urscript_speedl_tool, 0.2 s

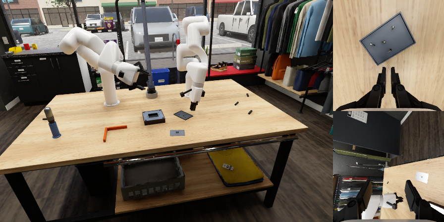R -127 303 950, 86 32 -40, -40 91 -13, 70. L 160 570 1176, -18 98 -3, -17 0 99, 10. Camera 629, -2 45 89, 100 4 0

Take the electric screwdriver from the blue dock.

speedl(in_tool([0.174, -0.008, -0.181, 0.47, -0.09, -0.91]), a=5) # right
rq_move(55) # right
speedl(in_tool([0.000, 0.000, 0.000, 0.00, 0.00, 0.00]), a=5) # left
rq_move(226) # left
